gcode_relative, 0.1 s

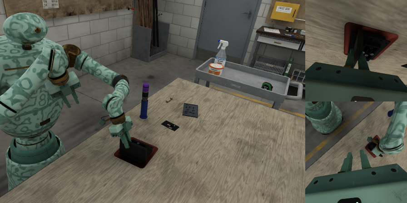R 452 -45 292, -1 34 -94, 42 85 30, 24. L 624 106 63, 42 4 -91, -9 100 0, 13. Base. Camera 1114 -559 784, -43 75 -50, 84 54 9

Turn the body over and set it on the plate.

T2 G91 G1 X0.0 Y0.0 Z0.0 A0.0 B0.0 C0.0 S38.1
